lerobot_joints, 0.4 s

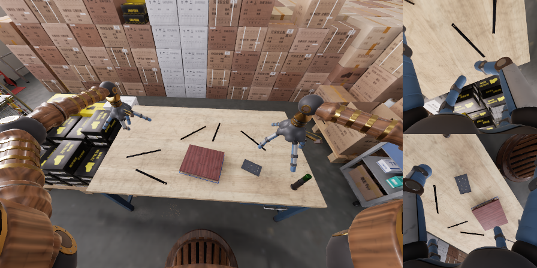R joints 76 86 -101 116 82 -81 -49, 569 -430 440, 0 0 -100, 0 100 0, 195, tips 0 -110 179, 146 0 158, 0 109 179, -146 0 158. L joints 50 81 -101 63 87 -76 29, 797 498 361, 0 0 -100, -97 -25 0, 33, tips 0 27 179, 146 0 158, 0 -25 179, -146 0 158. Torso joints 610. Base. Head 0 50. Camera 116 0 1090, 64 0 -77, 0 -100 0
{"right_j1.pos": 76.0, "right_j2.pos": 86.5, "right_j3.pos": -101.3, "right_j4.pos": 115.7, "right_j5.pos": 81.8, "right_j6.pos": -81.3, "right_j7.pos": -49.3, "right_grip.pos": 100, "right_thumb_x.pos": 0.0, "right_thumb_y.pos": -109.7, "right_thumb_z.pos": 178.9, "right_index_x.pos": 145.5, "right_index_y.pos": -0.1, "right_index_z.pos": 157.8, "right_middle_x.pos": 0.0, "right_middle_y.pos": 109.4, "right_middle_z.pos": 179.0, "right_ring_x.pos": -145.5, "right_ring_y.pos": -0.1, "right_ring_z.pos": 157.8, "left_j1.pos": 50.1, "left_j2.pos": 80.9, "left_j3.pos": -101.1, "left_j4.pos": 62.6, "left_j5.pos": 86.8, "left_j6.pos": -75.9, "left_j7.pos": 28.5, "left_grip.pos": 17, "left_thumb_x.pos": 0.0, "left_thumb_y.pos": 27.2, "left_thumb_z.pos": 178.6, "left_index_x.pos": 145.9, "left_index_y.pos": 0.0, "left_index_z.pos": 157.6, "left_middle_x.pos": 0.0, "left_middle_y.pos": -25.2, "left_middle_z.pos": 178.8, "left_ring_x.pos": -145.9, "left_ring_y.pos": 0.0, "left_ring_z.pos": 157.6, "t1.pos": 610.2, "forward.pos": 0.0, "left.pos": 0.0, "turn_left.pos": 0.0, "pan.pos": 0.0, "tilt.pos": 50.1}

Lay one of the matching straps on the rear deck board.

{"right_j1.pos": 75.9, "right_j2.pos": 86.0, "right_j3.pos": -101.8, "right_j4.pos": 115.4, "right_j5.pos": 81.2, "right_j6.pos": -81.1, "right_j7.pos": -49.4, "right_grip.pos": 100, "right_thumb_x.pos": 0.0, "right_thumb_y.pos": -109.6, "right_thumb_z.pos": 178.9, "right_index_x.pos": 145.4, "right_index_y.pos": -0.1, "right_index_z.pos": 157.8, "right_middle_x.pos": 0.0, "right_middle_y.pos": 109.3, "right_middle_z.pos": 179.0, "right_ring_x.pos": -145.4, "right_ring_y.pos": -0.1, "right_ring_z.pos": 157.8, "left_j1.pos": 50.1, "left_j2.pos": 80.4, "left_j3.pos": -101.2, "left_j4.pos": 62.3, "left_j5.pos": 86.4, "left_j6.pos": -75.6, "left_j7.pos": 28.4, "left_grip.pos": 0, "left_thumb_x.pos": 0.0, "left_thumb_y.pos": 6.3, "left_thumb_z.pos": 166.1, "left_index_x.pos": 133.9, "left_index_y.pos": 0.0, "left_index_z.pos": 166.8, "left_middle_x.pos": 0.0, "left_middle_y.pos": 7.9, "left_middle_z.pos": 159.0, "left_ring_x.pos": -133.9, "left_ring_y.pos": 0.0, "left_ring_z.pos": 166.7, "t1.pos": 610.1, "forward.pos": 0.0, "left.pos": 0.0, "turn_left.pos": 0.0, "pan.pos": -0.1, "tilt.pos": 50.2}
